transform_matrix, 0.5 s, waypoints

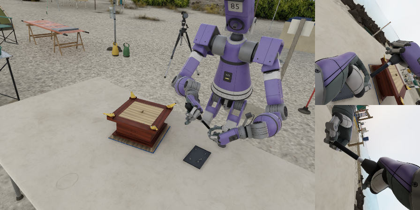R 610 38 236, 76 -4 -65, 34 87 35, 0, tips 12 50 118, 20 32 117, 7 41 73, -10 38 70. L 500 110 176, -20 -96 -21, -92 11 38, 0, tips 17 -39 106, 19 -52 108, 7 -44 69, -10 -41 60. Base. Camera 1339 376 763, -71 -50 -49, -61 79 7
right matrix: -0.550 0.342 0.762 0.610 0.486 0.873 -0.041 0.038 -0.679 0.348 -0.646 0.236; gripper: 0.000; thumb: 0.012 0.050 0.118; index: 0.020 0.032 0.117; middle: 0.007 0.041 0.073; ring: -0.010 0.038 0.070
left matrix: 0.340 -0.919 -0.199 0.500 -0.273 0.106 -0.956 0.110 0.900 0.380 -0.215 0.176; gripper: 0.000; thumb: 0.017 -0.039 0.106; index: 0.019 -0.052 0.108; middle: 0.007 -0.044 0.069; ring: -0.010 -0.041 0.060
base: 0.000 0.000 0.000

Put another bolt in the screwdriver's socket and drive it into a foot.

right matrix: -0.552 0.343 0.760 0.610 0.487 0.873 -0.041 0.038 -0.677 0.348 -0.648 0.237; thumb: 0.029 0.070 0.106; index: 0.022 0.023 0.111; middle: 0.007 0.041 0.070; ring: -0.010 0.039 0.065
left matrix: 0.340 -0.919 -0.199 0.501 -0.273 0.106 -0.956 0.108 0.900 0.379 -0.215 0.177; thumb: 0.018 -0.042 0.105; index: 0.019 -0.049 0.107; middle: 0.007 -0.044 0.068; ring: -0.010 -0.041 0.061
